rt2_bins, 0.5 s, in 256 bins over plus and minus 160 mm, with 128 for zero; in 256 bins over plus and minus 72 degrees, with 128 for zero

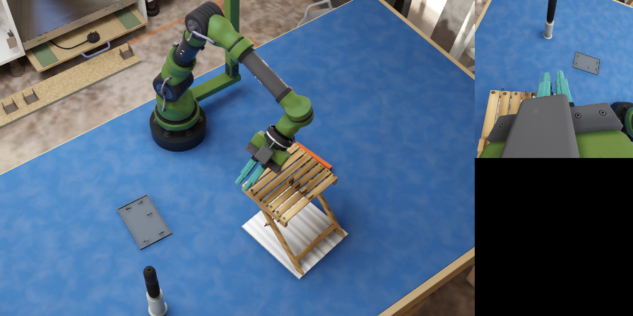R 412 -50 263, 4 -73 -69, -90 -32 29, 12. Camera 1139 -574 1605, -48 33 -81, 57 82 0

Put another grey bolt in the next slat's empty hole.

0 86 60 85 150 144 125 222
